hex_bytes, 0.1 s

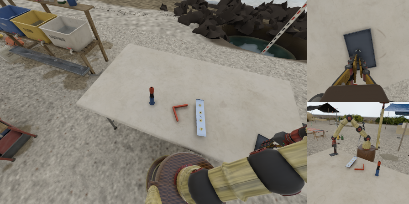R 747 824 161, -1 100 0, 70 0 -72, 7. Base. Camera 863, 0 85 53, 100 0 0

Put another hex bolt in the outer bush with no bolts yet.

85D7DC7F97FE7FB722F26800800800
